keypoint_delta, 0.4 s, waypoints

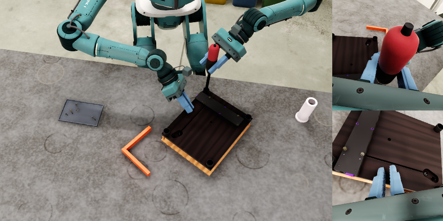R 87 1002 655, 55 70 -46, -28 -37 -89, 10. L 141 858 727, -70 50 -51, -59 -1 81, 34. Base. Camera 1830, 0 84 54, 100 0 0

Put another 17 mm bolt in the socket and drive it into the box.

R475474509497496491493504501 L501459501514501480486500519 B500500500
